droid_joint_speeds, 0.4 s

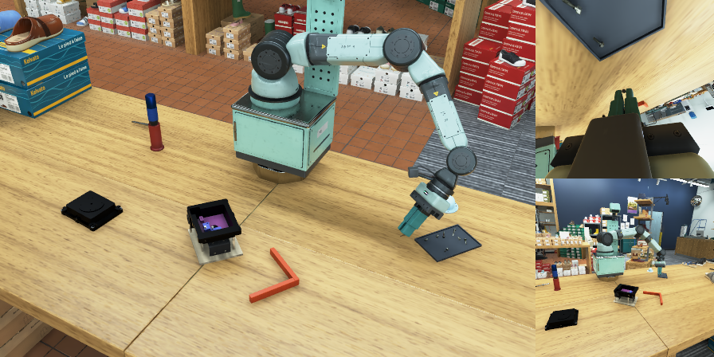R joints -101 75 -33 73 -1 58 -44, 192 461 61, 51 -38 -77, 74 66 16, 7. Camera 1320 670 973, -72 -40 -57, -48 88 0

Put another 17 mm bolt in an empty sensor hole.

[0.11, -0.38, -0.07, 0.80, 0.22, -0.63, 0.18, 1.00]
